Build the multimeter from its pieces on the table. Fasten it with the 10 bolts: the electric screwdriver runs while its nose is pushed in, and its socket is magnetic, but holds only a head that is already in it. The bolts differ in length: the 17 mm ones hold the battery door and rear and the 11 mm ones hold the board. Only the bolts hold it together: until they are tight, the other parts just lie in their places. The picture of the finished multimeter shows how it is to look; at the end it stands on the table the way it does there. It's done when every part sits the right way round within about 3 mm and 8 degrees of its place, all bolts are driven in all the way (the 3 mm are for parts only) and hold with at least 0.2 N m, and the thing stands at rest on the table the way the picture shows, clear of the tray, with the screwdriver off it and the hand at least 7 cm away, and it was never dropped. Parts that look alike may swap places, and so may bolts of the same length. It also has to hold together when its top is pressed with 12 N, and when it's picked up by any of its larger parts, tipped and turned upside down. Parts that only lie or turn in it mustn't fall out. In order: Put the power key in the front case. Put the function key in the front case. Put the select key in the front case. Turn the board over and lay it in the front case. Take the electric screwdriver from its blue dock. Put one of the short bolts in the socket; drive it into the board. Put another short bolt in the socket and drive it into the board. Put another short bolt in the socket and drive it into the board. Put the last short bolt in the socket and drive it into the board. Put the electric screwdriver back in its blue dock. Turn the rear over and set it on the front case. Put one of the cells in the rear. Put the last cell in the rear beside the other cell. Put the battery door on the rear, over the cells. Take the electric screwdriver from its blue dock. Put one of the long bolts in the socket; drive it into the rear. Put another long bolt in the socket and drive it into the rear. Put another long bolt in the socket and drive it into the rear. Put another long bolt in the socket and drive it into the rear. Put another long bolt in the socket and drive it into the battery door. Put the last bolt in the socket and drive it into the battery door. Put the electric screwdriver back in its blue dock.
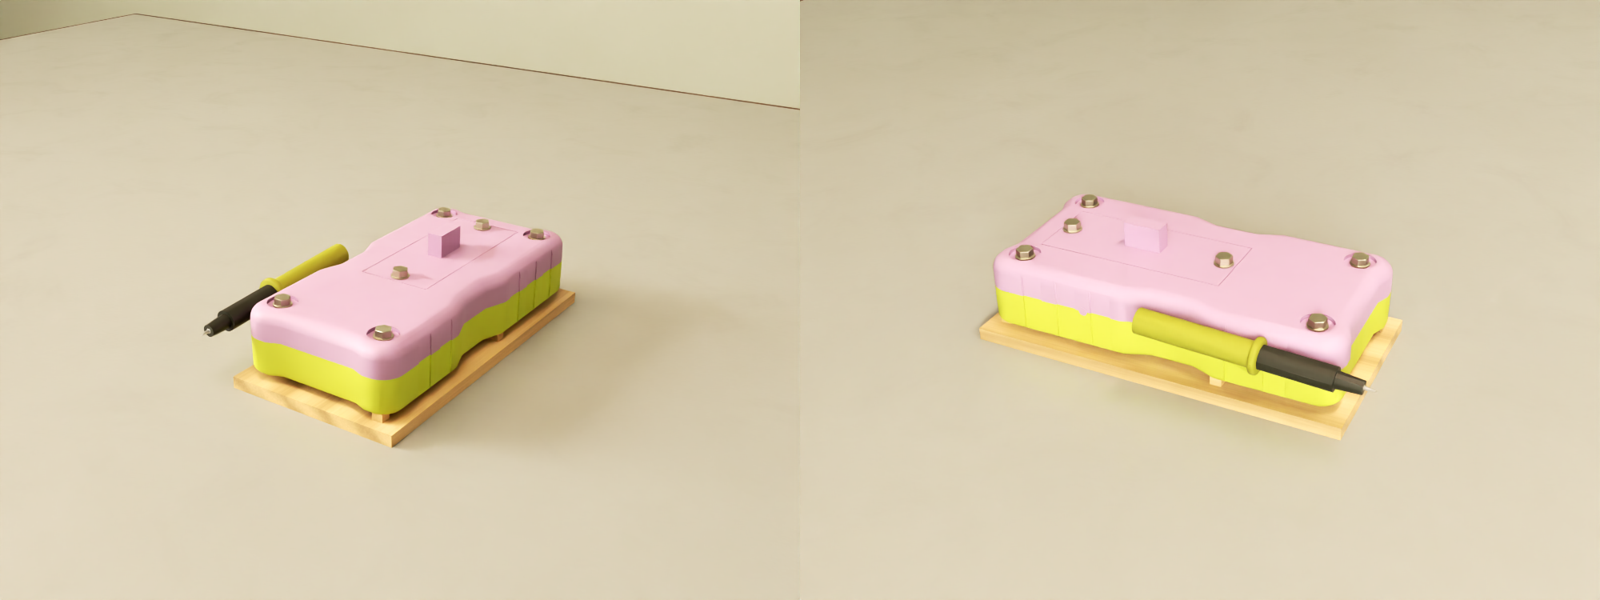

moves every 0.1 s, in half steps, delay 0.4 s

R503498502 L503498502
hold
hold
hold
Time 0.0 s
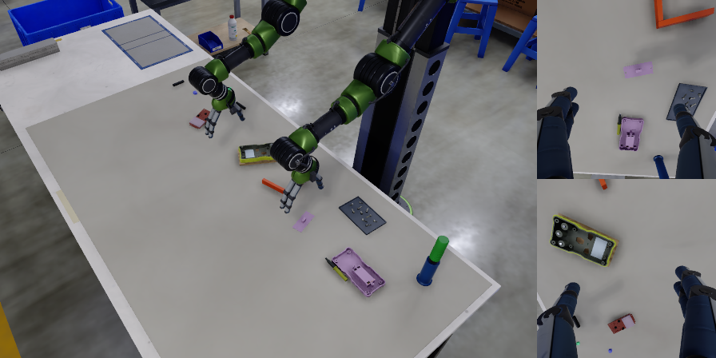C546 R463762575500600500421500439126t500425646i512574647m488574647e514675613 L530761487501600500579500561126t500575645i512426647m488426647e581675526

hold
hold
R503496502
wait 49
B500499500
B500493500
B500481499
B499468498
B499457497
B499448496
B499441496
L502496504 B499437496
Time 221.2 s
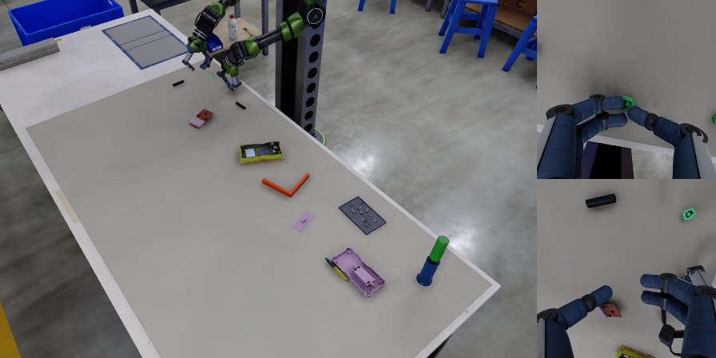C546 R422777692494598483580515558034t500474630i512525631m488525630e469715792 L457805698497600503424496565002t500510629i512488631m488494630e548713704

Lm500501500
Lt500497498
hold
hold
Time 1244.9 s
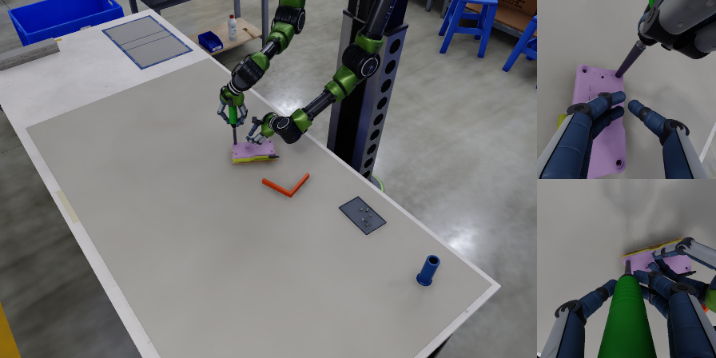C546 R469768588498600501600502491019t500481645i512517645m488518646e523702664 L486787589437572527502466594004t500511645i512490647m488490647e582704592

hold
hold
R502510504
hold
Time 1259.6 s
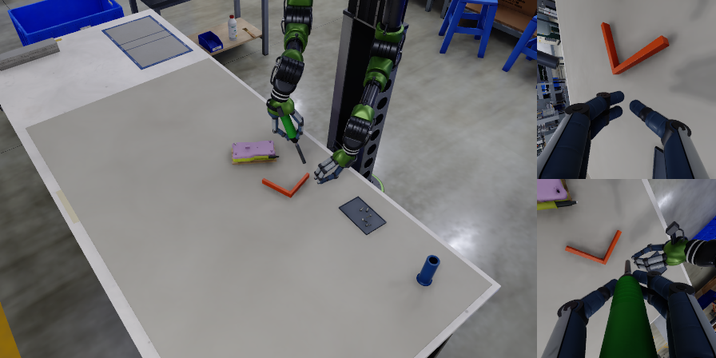C546 R523746543536592483593464504016t500483645i512516646m488517646e530691639 L555790529434570473567571523008t500513645i512488647m488488647e608707615

L588502417490548444500
L582504422495548445500
L574508428498544448500
L556510445499534459500
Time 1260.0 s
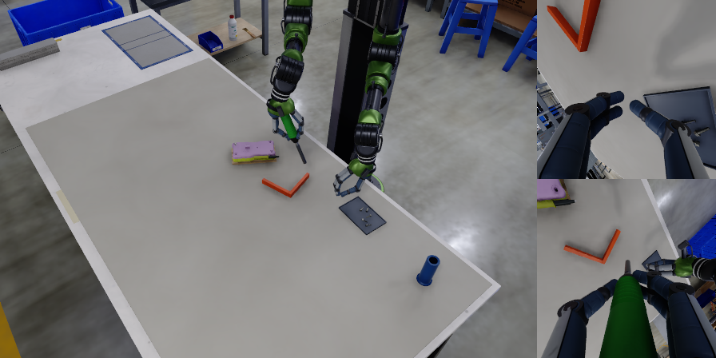C546 R523746543537591483593463504016t500483645i512516646m488517646e530691639 L572791514449583477586550491008t500513645i512488647m488488647e604707606

L537512463501522473500
Rt500508497 L519510482501512486500
hold
hold
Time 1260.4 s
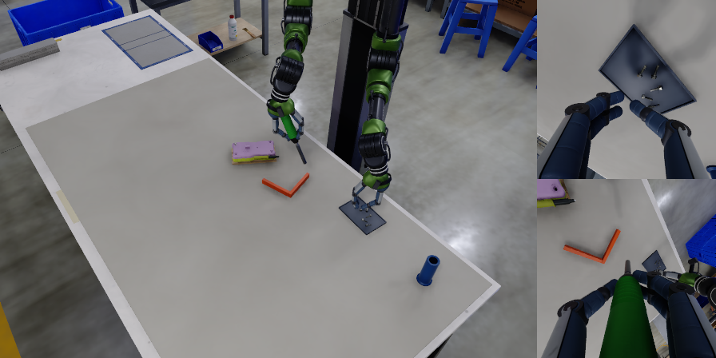C546 R523747543537591483593463504016t500483645i512516646m488517646e530691639 L586792501472595486591521465008t500513645i512488647m488488647e602707593

hold
hold
hold
hold
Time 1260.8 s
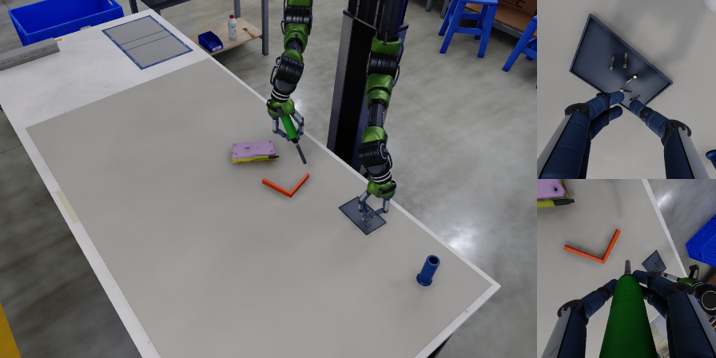C546 R523747543537591483593463504016t500483645i512516646m488517646e530691639 L590794497480597488590514458008t500513645i512488647m488488647e601706590

hold
hold
hold
hold
hold
hold
hold
hold
hold
hold
Rm500490496
hold
hold
Rm500491497
Rt500509497
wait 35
L500500503500502497500
L502506507503506490500
L501514511508512481500
L503524515515518471500
L502530517517520468500
L503528512513514474500
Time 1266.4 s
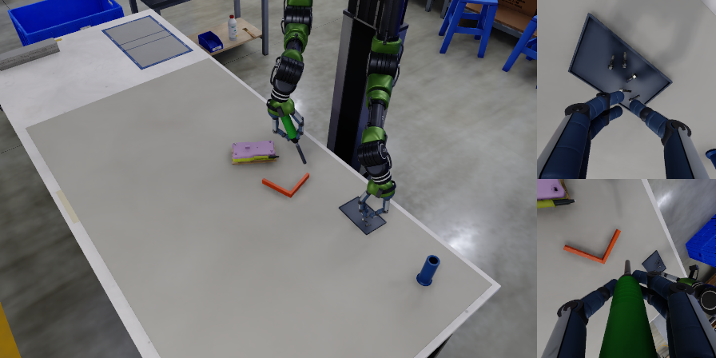C546 R523746543537591483593463504016t500483645i512516646m488516646e530691639 L590795497482598489590512457008t500513645i512488647m488488647e601706590

L503522510507508485500
hold
L502504504
hold
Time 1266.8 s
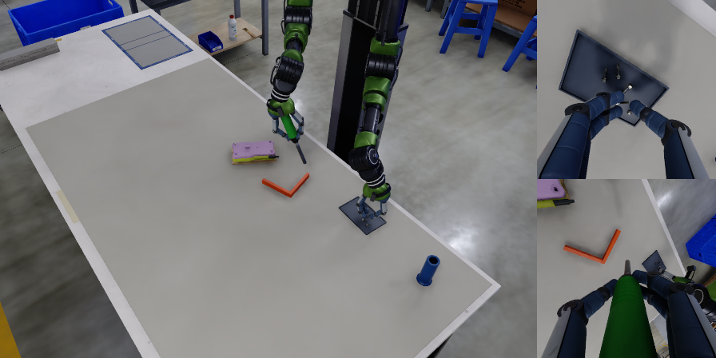C546 R523747543537591483593463504016t500483645i512516646m488516646e530691639 L591800499498600499586501449008t500513645i512488647m488488647e598705584

hold
hold
hold
hold
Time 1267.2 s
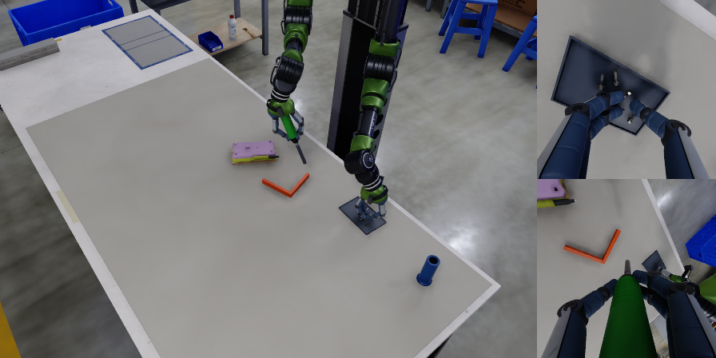C546 R523746543537591483593463504016t500483645i512516646m488516646e530691639 L591801500500600500585499448008t500513645i512488647m488488647e597704582

L500498503
L499500504
L499502504
Rm500490496 L499504504
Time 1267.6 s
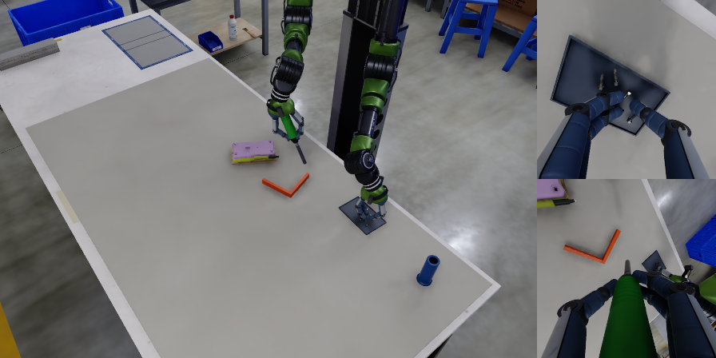C546 R523747543537591483593463504016t500483645i512516646m488516646e530691639 L591802500500600500585499448008t500513645i512488647m488488647e597704582

hold
L500502503
Ri500495499
L499502502
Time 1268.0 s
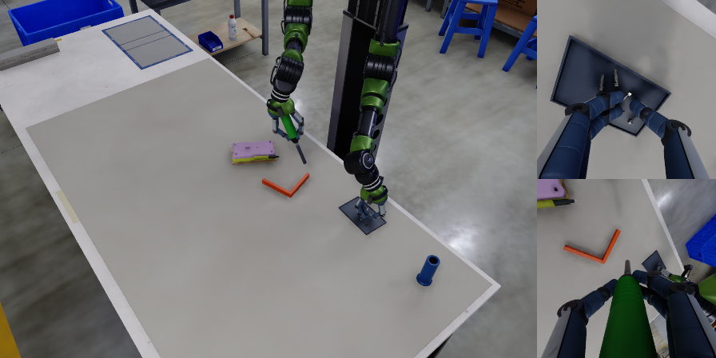C546 R523746543537591483593463504016t500483645i512516646m488516646e530691639 L591802500500600499585499448008t500513645i512488647m488488647e597704582

L499502502
L499504502
L500498503i500499500
hold
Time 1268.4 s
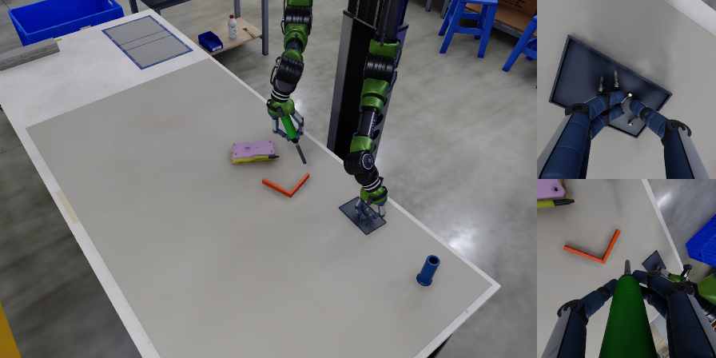C546 R523746543537591483593463504016t500483645i512516646m488516646e530691639 L591803500500600500585499448008t500513645i512488647m488488647e597704582

hold
Ri500495498
hold
hold
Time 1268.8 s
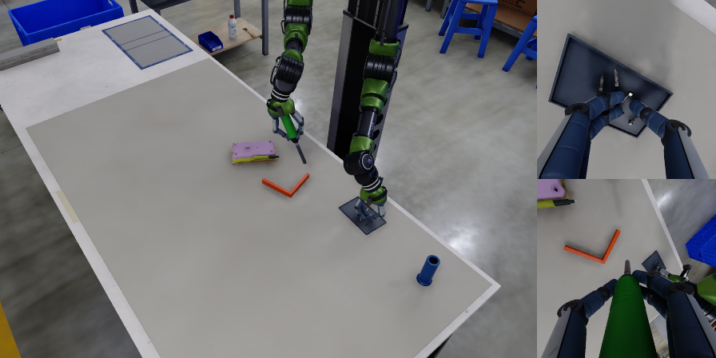C546 R523747543537591483593463504016t500483645i512516646m488516646e530691639 L591803500500600499585499448007t500513645i512488646m488488647e597704581

hold
hold
L499498504
L498498506
Lm500499500
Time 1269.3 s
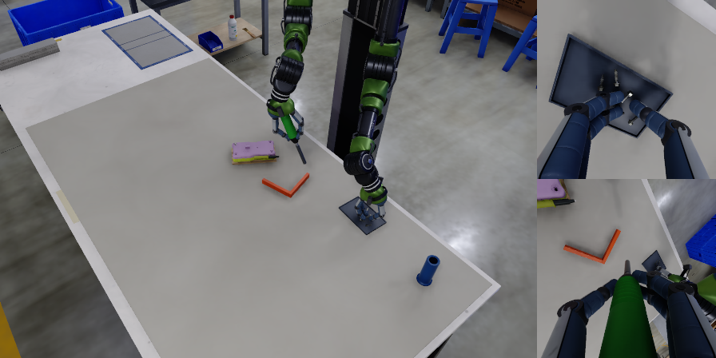C546 R523746543537591483593463504016t500483645i512516646m488516646e530691639 L591803500500600499585499448008t500513645i512488646m488488647e597704582

L499500504t500496500i500505500m500505500
hold
Lt500496500i500505500
Lt500496500i500505500m500505500
Lt500498499i500502499m500502499
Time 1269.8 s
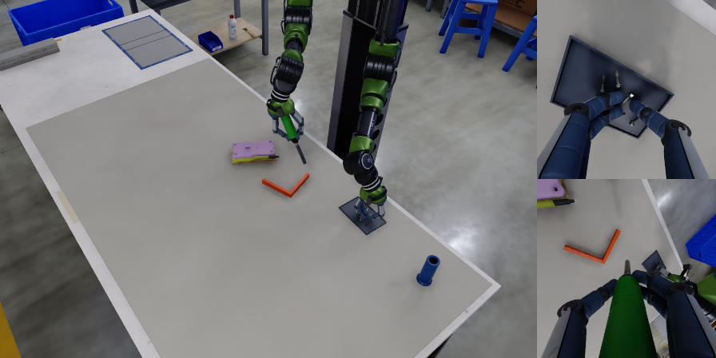C546 R523746543537591483593463504016t500483645i512516646m488516646e530691639 L590803500500600499585499448006t500512645i512489647m488489647e597704582

Lt500492496i500506497m500507497
Rm500491497 L500498503t500486493i500510495m500511495
Li500510496
Lt500492496i500506498m500508497
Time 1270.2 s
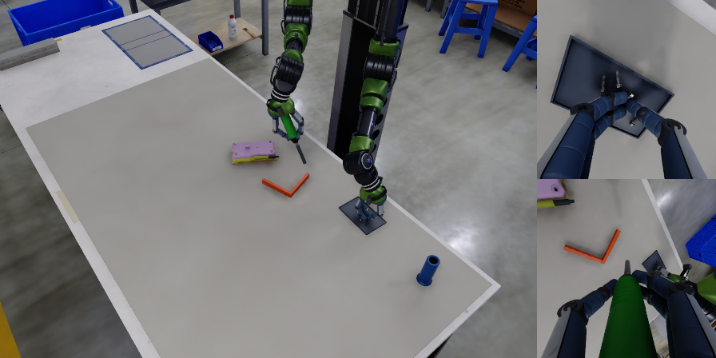C546 R523746543537591483593463504016t500483645i512516646m488516646e530691639 L590803500500600499585499448000t500507645i512495646m488495646e597704582

L500498503t500492496m500508496
Lt500491496i500506497m500509496
L502500501t500490495i500507497
Lm500510496
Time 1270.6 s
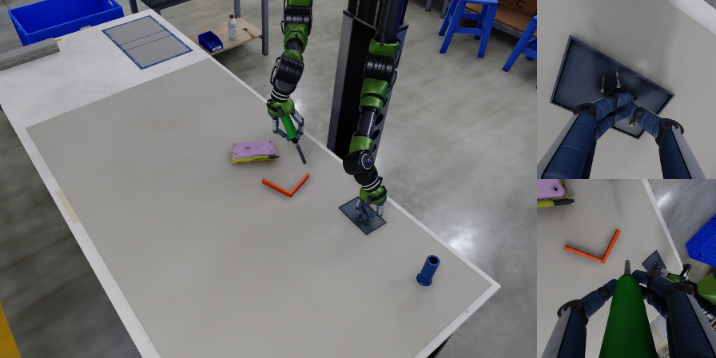C546 R523747543537591483593463504016t500483645i512516646m488516646e530691639 L590803501500600500585499448000t500502643i512499644m488497645e597704582

hold
Li500507496
hold
Lm500510495
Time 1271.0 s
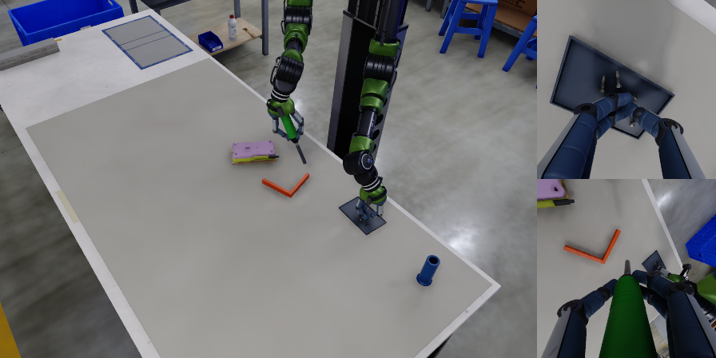C546 R523746543537591483593463504016t500483645i512516646m488516646e530691639 L590803500500600499585499448000t500502643i512499645m488497645e597704582

L500498503t500485491i500511494m500513493
L502496504m500514493
L500492503t500484491i500512494
L500490503t500483490i500513493m500514492
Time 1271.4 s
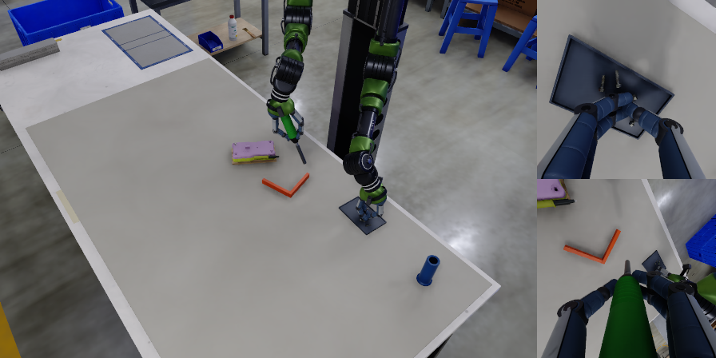C546 R523746543537591483593463504016t500483645i512516646m488516646e530691639 L590803500500600499585499448000t500502643i512499645m488497645e597704582

L499488502m500515492
L500488503t500482489i500514492
L500488503m500516491
Lt500481488i500515492
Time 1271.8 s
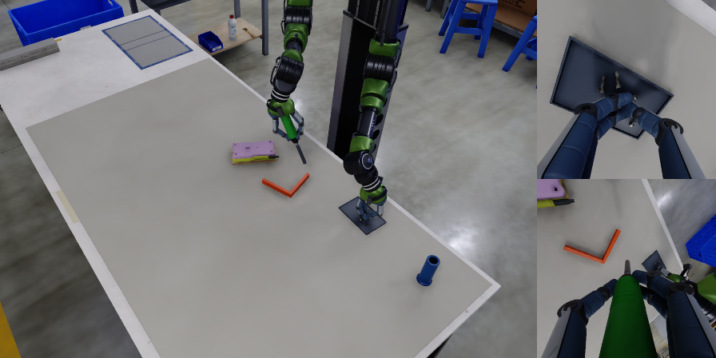C546 R523746543537591483593463504016t500483645i512516646m488516646e530691639 L591802500500600499585499448000t500502643i512499644m488498645e597704582

L500494503t500480487i500516491
Lm500517490
Lt500479486i500517490
Lm500518490
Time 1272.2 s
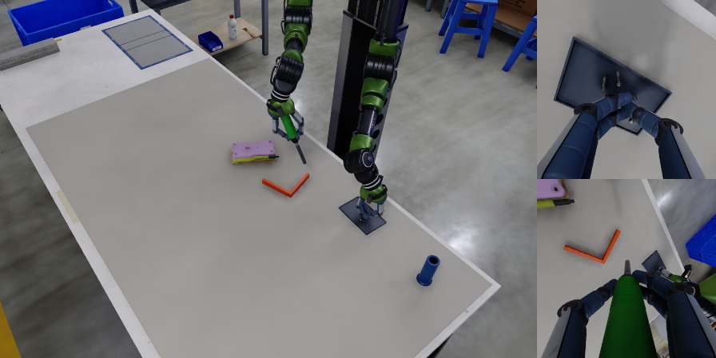C546 R523746543537591483593463504016t500483645i512516646m488516646e530691639 L590801500500600499585499448000t500502643i512499644m488499645e597705583

Lt500478485i500518490m500518489
Li500518489m500519489
Lt500477484
hold
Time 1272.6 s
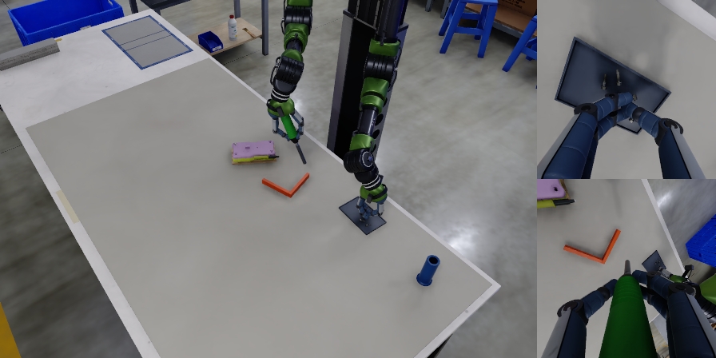C546 R523747543537591483593463504016t500483645i512516646m488516646e530691639 L590801500500600499585499448000t500502642i512499644m488499645e597705583

Lm500518489
hold
hold
hold
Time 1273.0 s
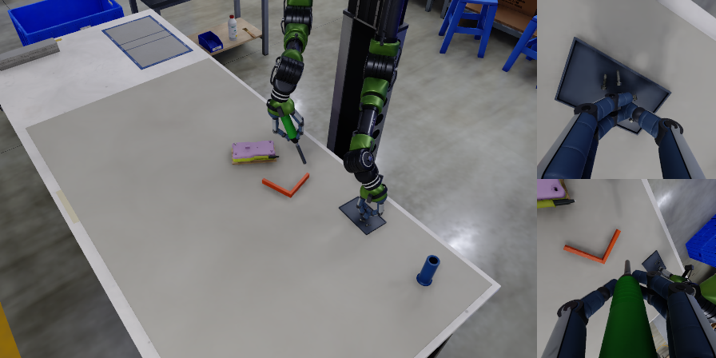C546 R523746543537591483593463504016t500483645i512516646m488516646e530691639 L590801501500600499585499448000t500501642i512500644m488500644e597705583

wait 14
Rt500516494i500489496m500485494 L500492503
Rt500524488i500482492m500479490 L499482504499498502500
Rt500525487m500478490 L496470505499492507500
L493464509498482516500
Ri500482493m500478490 L488466516498470529500
Ri500482492 L483474525496458540500
Rt500525488m500477490 L477482530496448548500
L475488531498444552500
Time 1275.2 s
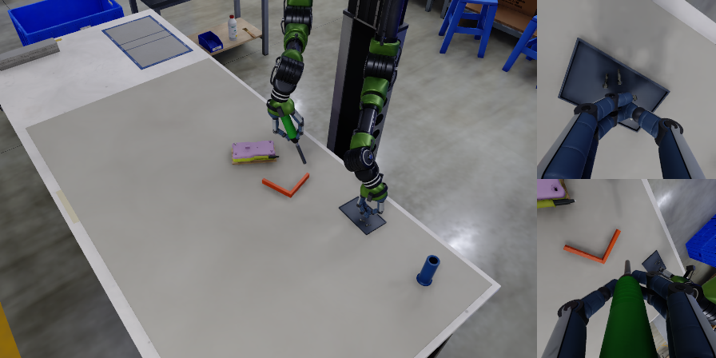C546 R523747543537591483593463504014t500484645i512515645m488516646e530691639 L590798501498600499587501450000t500501642i512500644m488500644e598705586

L472492529501442551500
L474492530505442552500
Rm500478490 L471492531509442550500
Rt500524488 L471492531511442551500
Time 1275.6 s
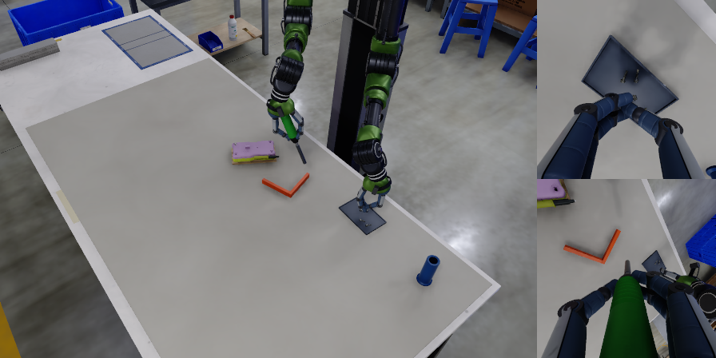C546 R523747543537591483593463504014t500484645i512515645m488516646e530691639 L586794505476597494594522473000t500501642i512500644m488500644e602706593

L468492531515444550500
L468490531517444549500
L465490531520444549500
L467490533523444548500
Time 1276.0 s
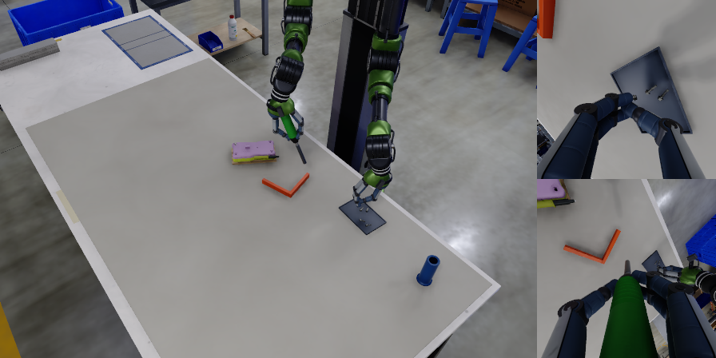C546 R523746543537591483593463504014t500484645i512515645m488516646e530691639 L581792509451586483586550507000t500501642i512500644m488500644e603707599

L468490531524446547500
L470488532529448548500
L468488531530448549500
L467488530533450549500
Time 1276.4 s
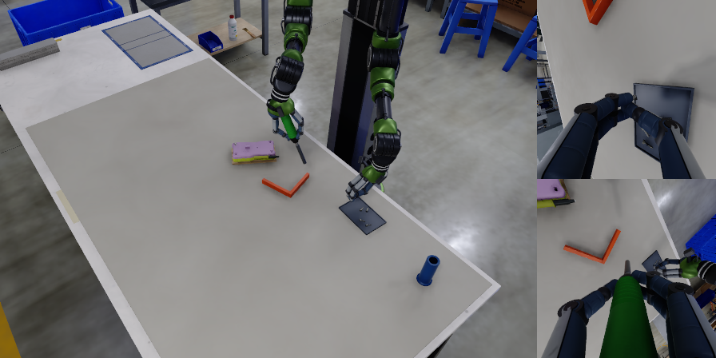C546 R523746543537591483593463504014t500484645i512515645m488516646e530691639 L574791514436571471560570539000t500501642i512500644m488500644e604707604

L467490530536452548500
L467490530539454548500
L467492533541456548500
L468494531541458548500
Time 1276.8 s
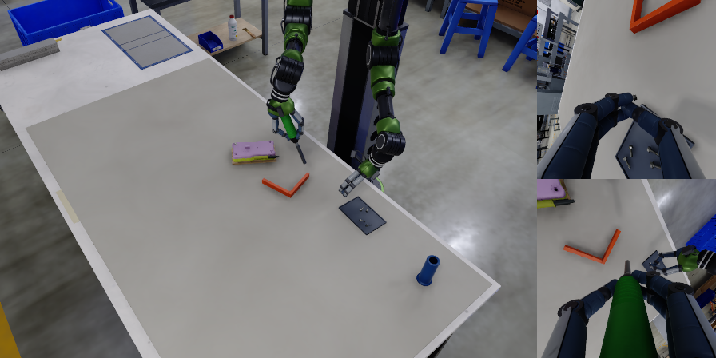C546 R523746543537591483593463504014t500484645i512515645m488516646e530691639 L568789519429558460522573565000t500501642i512500644m488500644e604707608

L467492530544460547500
L468490528546462549500
L467488530549464548500
L464488533550468549500
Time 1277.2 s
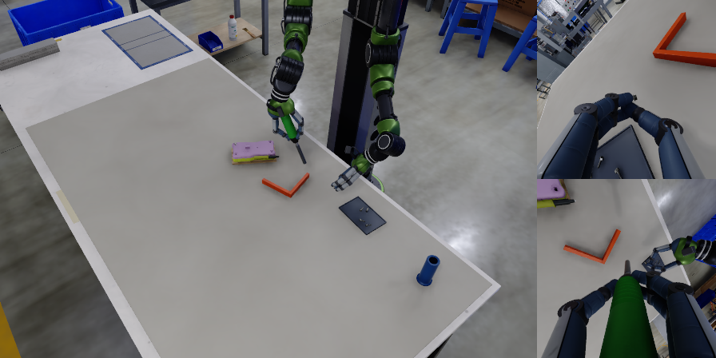C546 R523746543537591483593463504014t500484645i512515645m488516646e530691639 L562788524426547452483555581000t500501642i512500644m488500644e604707610

L463488534551470548500
L461488533553474549500t500478485
L463486532554476548500
L464484530556480549500
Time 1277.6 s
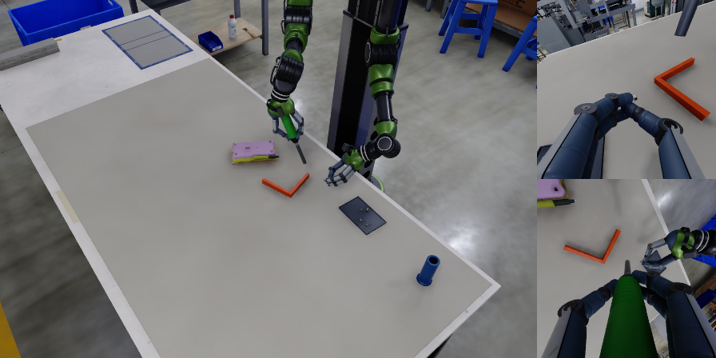C546 R523746543537591483593463504014t500484645i512515645m488516646e530691639 L555786529426540447449517584000t500501642i512500644m488500644e604707611

L464484530557482547500
L464486530555486546500
L469488527548488540500
L478490521537492531500
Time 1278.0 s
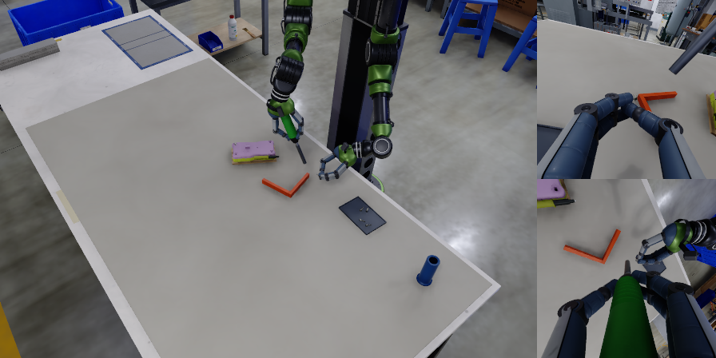C546 R523746543537591483593463504014t500484645i512515645m488516646e530691639 L549784534423537447438479575000t500501642i512500644m488500644e604707611

L488492516522496520500
L494496508511498511500
L498498506
hold
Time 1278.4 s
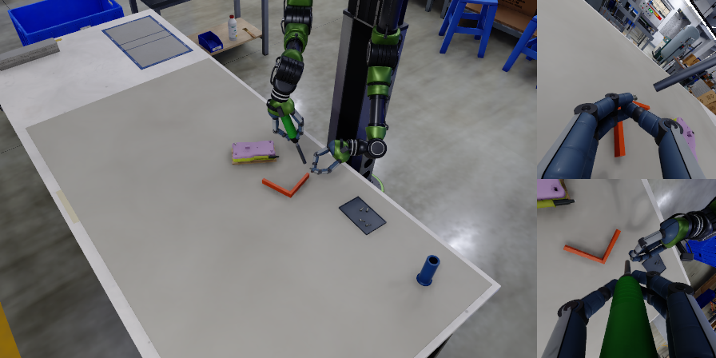C546 R523746543537591483593463504014t500484645i512515645m488516646e530691639 L543782538419533452442441557000t500501642i512500644m488500644e604707609

L500498503
hold
hold
hold
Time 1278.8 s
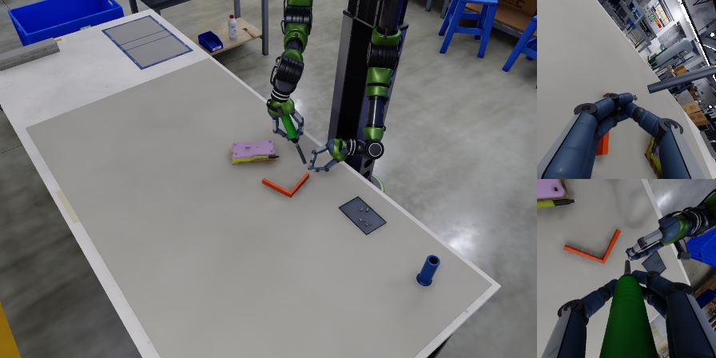C546 R523746543537591483593463504014t500484645i512515645m488516646e530691639 L542781539417531453446433551000t500501642i512500644m488500644e604707608

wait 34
Rm500477489
hold
hold
hold
hold
hold
hold
hold
hold
hold
hold
hold
hold
hold
hold
hold
hold
hold
hold
R503502505
R509508507
R514512508
R514512508
R509506507
hold
L500496503
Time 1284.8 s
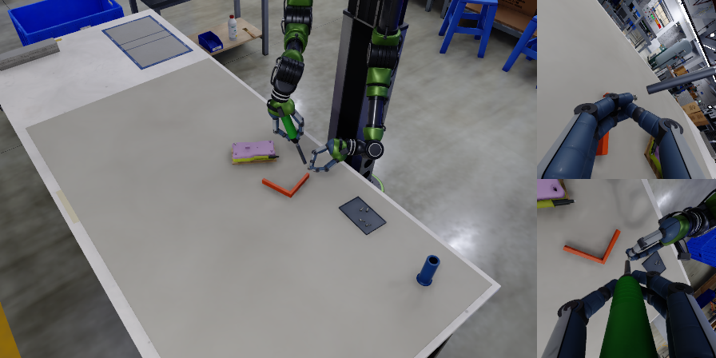C546 R524748543537591483593463504014t500484645i512515645m488516646e530691640 L542781539417531453446433551000t500501642i512500644m488500644e604707608

hold
hold
hold
hold
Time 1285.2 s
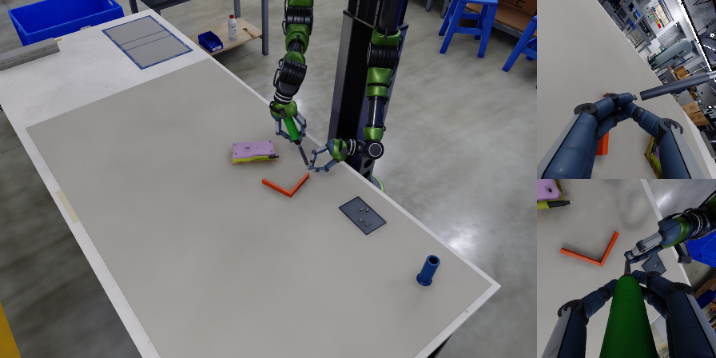C546 R526749544537591483593463504014t500484645i512515645m488516646e531692640 L542781539417531453446433551000t500501642i512500644m488500644e604707608

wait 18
R502498501
R504500501
R506500499
R506502502
R506502502
hold
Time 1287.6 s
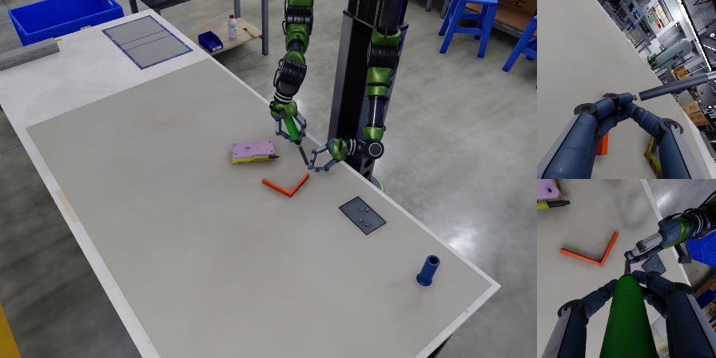C546 R526749544537591483593463504014t500484645i512515645m488516646e531692640 L542781539417531453446433551000t500501642i512500644m488500644e604707609

R503500502504510498500 L500498503
R502500504512530494500
R502500504520548490500
R502500504524560489500
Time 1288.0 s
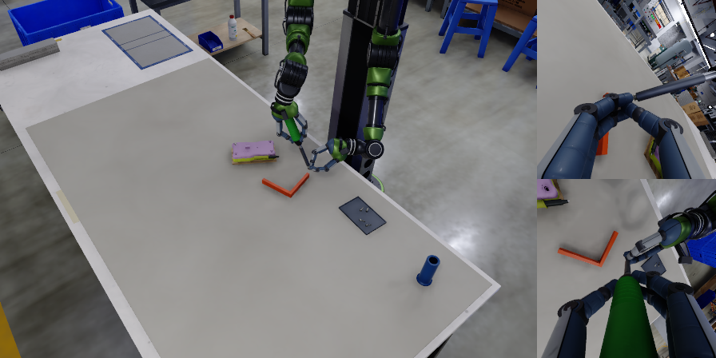C546 R527750544537591483593463504014t500484645i512515645m488516646e531692640 L542781539417531453446433551000t500501642i512500644m488500644e604707609

R500500503524560489500
R503500502524558489500
R503498502
R503498502500500500500
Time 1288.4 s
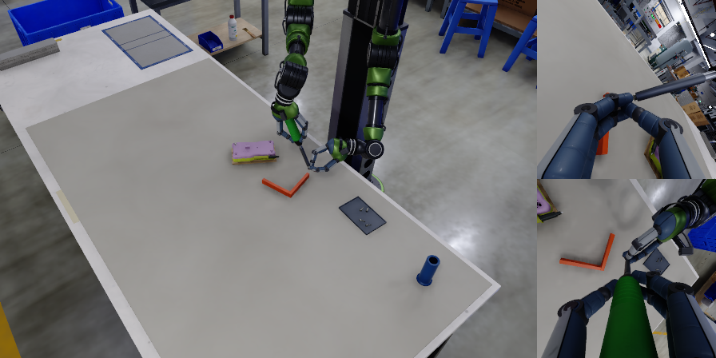C546 R527750544537591483589460479014t500484645i512515645m488516646e531689636 L542781539417531453446433551000t500501642i512500644m488500644e604707609

R502498504485464506500
R502498507477444510500
R501500506475436513500
R500500503473436515500
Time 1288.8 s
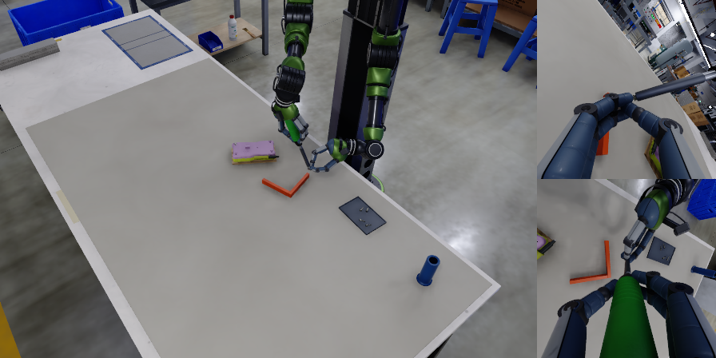C546 R527750543537591483579459455014t500484645i512515645m488516646e530685631 L542781539417531453446433551000t500501642i512500644m488500644e604707609

R500500500472436513500
R500500500473436512500
R502500501473438512500
R502500501473438512500
